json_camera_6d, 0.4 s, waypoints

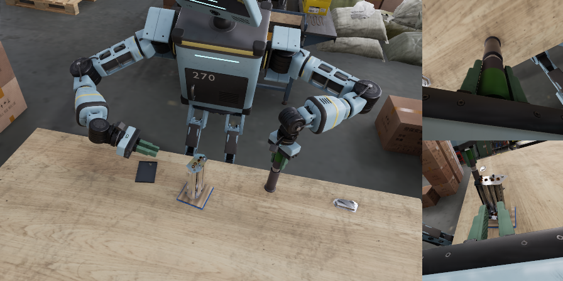R -204 39 1140, 93 35 9, -18 66 -73, 16. L 255 85 1207, -8 73 68, -59 -58 56, 36. Base. Camera 1007, 8 -74 -67
{"right": {"position": [-0.204, 0.039, 1.140], "rotation": [0.312, -0.669, -0.675, -0.179, 0.656, -0.733], "gripper": 0.016}, "left": {"position": [0.255, 0.085, 1.207], "rotation": [-0.807, 0.350, -0.475, -0.585, -0.582, 0.564], "gripper": 0.036}, "base": [0.000, 0.000, 0.000]}

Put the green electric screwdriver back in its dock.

{"right": {"position": [-0.204, 0.039, 1.140], "rotation": [0.312, -0.669, -0.674, -0.179, 0.656, -0.733], "gripper": 0.016}, "left": {"position": [0.254, 0.086, 1.209], "rotation": [-0.807, 0.351, -0.475, -0.585, -0.581, 0.566], "gripper": 0.052}, "base": [0.000, 0.000, 0.000]}
